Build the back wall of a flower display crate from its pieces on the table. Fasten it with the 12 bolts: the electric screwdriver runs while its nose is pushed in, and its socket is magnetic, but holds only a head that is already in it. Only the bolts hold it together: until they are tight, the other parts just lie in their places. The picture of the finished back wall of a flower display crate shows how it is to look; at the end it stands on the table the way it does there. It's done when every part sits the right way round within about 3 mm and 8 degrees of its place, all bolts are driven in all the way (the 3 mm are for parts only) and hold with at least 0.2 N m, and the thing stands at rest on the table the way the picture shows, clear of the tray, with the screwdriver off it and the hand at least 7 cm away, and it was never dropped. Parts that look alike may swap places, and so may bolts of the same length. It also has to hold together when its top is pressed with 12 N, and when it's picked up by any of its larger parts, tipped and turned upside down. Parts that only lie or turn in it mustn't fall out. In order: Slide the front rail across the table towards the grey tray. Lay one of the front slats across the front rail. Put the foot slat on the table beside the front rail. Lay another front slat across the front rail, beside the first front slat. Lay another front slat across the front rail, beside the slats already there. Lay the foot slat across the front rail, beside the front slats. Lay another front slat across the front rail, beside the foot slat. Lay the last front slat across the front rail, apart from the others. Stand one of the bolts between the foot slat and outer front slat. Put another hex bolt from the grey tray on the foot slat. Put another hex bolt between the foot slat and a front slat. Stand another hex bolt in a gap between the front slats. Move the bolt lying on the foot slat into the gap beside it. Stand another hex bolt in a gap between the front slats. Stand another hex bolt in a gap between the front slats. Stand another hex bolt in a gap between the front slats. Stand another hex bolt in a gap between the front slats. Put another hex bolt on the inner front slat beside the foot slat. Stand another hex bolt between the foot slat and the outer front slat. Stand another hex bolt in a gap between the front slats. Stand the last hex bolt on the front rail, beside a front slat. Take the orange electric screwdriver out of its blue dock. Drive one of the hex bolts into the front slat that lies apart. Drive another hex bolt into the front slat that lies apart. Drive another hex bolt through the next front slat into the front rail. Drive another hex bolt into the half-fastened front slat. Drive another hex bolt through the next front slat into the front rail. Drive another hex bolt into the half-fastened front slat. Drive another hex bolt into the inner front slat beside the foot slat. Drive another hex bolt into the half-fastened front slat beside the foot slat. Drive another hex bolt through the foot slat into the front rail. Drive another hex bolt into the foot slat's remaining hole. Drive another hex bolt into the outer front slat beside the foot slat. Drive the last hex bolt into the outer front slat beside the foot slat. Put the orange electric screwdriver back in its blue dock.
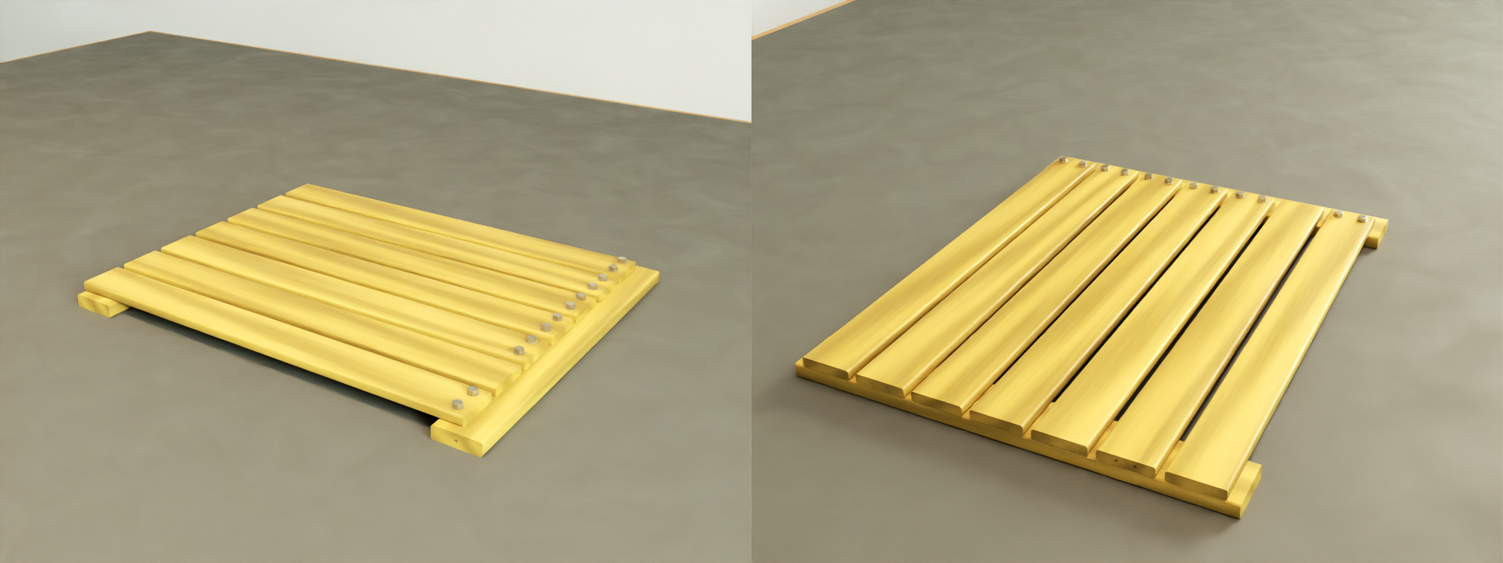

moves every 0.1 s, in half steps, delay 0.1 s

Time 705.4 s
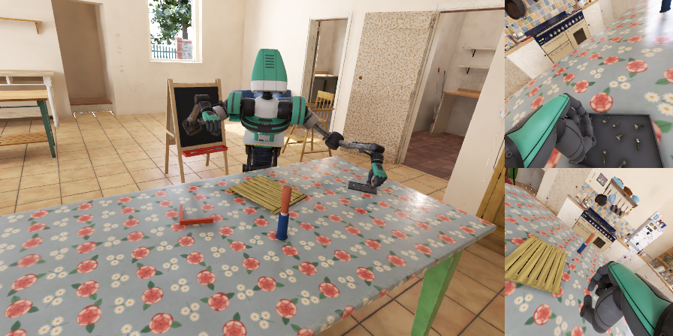C522 R458598595513597479551475417002t518535606i518559608m506544574r490540566l479539559e409609684 L666656592478598497485500599000t518460606i519447608m507455563r489457556l478458551e639622692

L455478491500502502500
L449484490500506502500
L445490489500508502500
L445494489500510502500
L442498486501514504500
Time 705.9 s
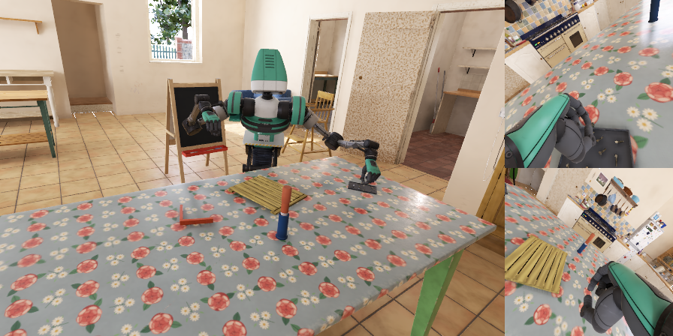C522 R458598595513597479551475417002t518535606i518559608m506544574r490540566l479539559e409609684 L653650590478597498489500599000t518460606i519447608m507455563r489457556l478458551e638623692

L439502484501516504500
L439502484501516504500
L440502486501516504500
L438500488499516504500
L438502488501516504500
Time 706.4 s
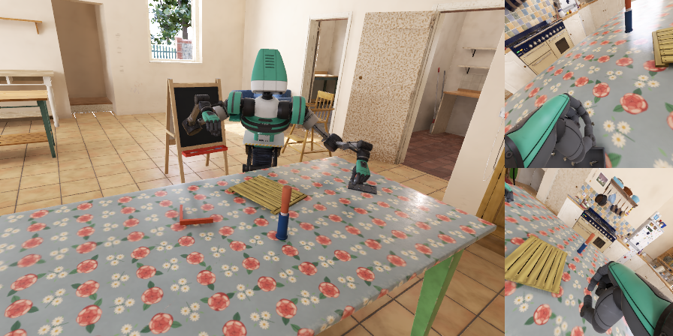C522 R458598595513597479551475417002t518535606i518559608m506544574r490540566l479539559e409609684 L637650586475597502503498600000t518460606i519447608m507455563r489457556l478458551e636624688

L437502485501516504500
L439500484501516504500
L440502486501516504500
L438502488501516504500
L438502488501516506500
